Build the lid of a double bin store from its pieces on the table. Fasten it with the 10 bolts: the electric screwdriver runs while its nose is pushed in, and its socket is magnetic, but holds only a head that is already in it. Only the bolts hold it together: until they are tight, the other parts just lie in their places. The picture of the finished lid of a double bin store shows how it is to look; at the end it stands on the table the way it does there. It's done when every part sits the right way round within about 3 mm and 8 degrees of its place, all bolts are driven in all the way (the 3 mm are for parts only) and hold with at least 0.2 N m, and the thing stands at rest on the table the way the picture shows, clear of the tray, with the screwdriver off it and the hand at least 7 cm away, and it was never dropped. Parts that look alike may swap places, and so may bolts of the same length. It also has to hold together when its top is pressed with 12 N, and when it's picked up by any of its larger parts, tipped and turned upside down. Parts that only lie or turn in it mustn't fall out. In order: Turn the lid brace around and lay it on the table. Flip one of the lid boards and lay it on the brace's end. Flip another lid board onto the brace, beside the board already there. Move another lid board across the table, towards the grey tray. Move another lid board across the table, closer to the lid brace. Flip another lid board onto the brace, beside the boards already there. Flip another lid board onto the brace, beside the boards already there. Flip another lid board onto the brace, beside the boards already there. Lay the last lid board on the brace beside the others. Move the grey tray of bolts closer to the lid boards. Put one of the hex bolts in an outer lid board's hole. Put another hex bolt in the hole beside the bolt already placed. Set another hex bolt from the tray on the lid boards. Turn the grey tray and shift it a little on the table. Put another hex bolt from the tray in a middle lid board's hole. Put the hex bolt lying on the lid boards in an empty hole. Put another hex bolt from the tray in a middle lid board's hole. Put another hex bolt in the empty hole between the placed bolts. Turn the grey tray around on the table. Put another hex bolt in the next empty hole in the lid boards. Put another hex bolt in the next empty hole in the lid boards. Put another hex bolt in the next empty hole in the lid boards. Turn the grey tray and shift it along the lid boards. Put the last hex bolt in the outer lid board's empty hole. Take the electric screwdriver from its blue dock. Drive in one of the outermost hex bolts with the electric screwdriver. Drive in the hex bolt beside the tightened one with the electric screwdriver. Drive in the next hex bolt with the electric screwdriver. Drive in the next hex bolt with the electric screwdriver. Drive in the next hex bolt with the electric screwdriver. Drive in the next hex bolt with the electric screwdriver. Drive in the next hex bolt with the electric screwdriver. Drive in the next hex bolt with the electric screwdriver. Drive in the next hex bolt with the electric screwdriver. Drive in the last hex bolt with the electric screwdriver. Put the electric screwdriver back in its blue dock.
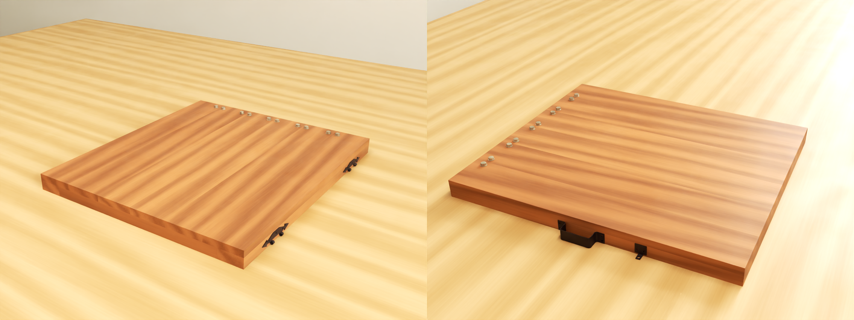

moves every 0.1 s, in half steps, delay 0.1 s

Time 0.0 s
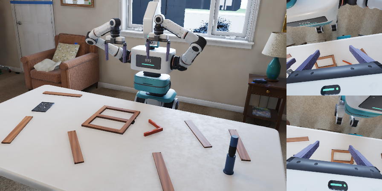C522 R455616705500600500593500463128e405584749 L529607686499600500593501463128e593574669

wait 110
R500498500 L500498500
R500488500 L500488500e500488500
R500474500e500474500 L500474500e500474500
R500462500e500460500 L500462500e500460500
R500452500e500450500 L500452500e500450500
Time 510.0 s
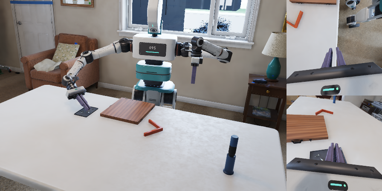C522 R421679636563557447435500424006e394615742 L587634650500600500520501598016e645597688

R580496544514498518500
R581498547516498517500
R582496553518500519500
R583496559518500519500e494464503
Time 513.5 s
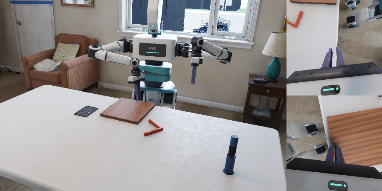C522 R498681684511599491436500423006e417600703 L587634650500600499520501598016e645597688

R500506500
R500508500
R500508500
R500508500498502500500
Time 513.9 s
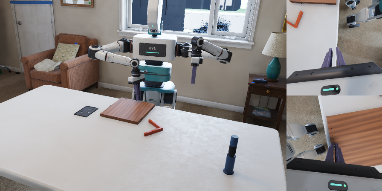C522 R498682684511599491436500423006e417601703 L587634650500600499520501598016e645597688

R498508500
R498508502
R496508503
hold
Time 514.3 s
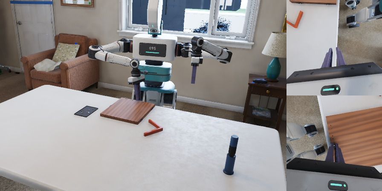C522 R498682684511599489435499424006e417601703 L587634650500600499520501598016e645597688

R495506505502500502500
R495508505505500505500
R495508505508500509500
R495508505513500516500
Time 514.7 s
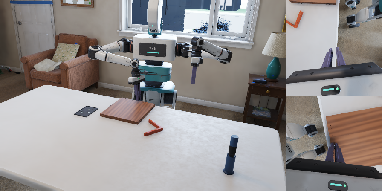C522 R498682684511599490435499424006e418601702 L587634650500600499520501598016e645598688

R496510503518500521500
R496510503521500524500
R498508502521500524500
R498508502519500525500
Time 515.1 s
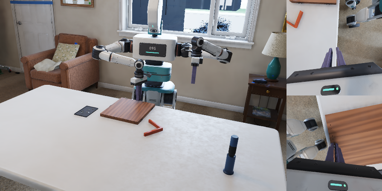C522 R498682684498600502435500424006e427600696 L587634650500600499520501598016e645597688

R498506502519498523500
R498506502518498519500
R498504502516500517500
R498504502509500513500
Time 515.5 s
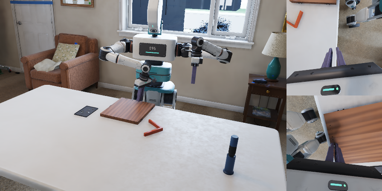C522 R499683684480596517435500424006e442601689 L587634650500600499520501598016e645597688

R498504502503500506500
R498506502502500502500
R498506502
hold
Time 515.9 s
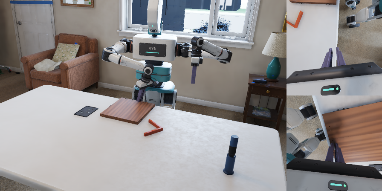C522 R499684683476595520435500424006e444601688 L587634650500600499520501598016e645597688

hold
hold
hold
Re491564508
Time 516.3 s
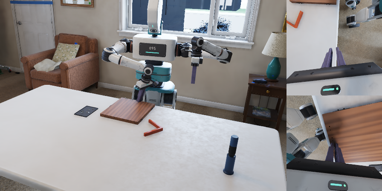C522 R499684683476595520435500424006e444601688 L587634650500600499520501598016e645597688

hold
hold
hold
hold
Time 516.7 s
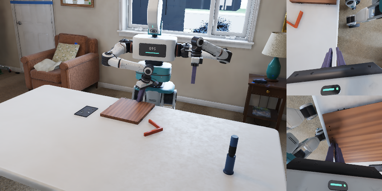C522 R499684683476595520435500424006e443609689 L587634650500600499520501598016e645598688

hold
hold
hold
hold
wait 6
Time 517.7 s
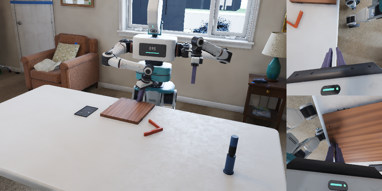C522 R499684683476595520435500424006e443609689 L587634650500600499520501598016e645598688

hold
hold
hold
hold
hold
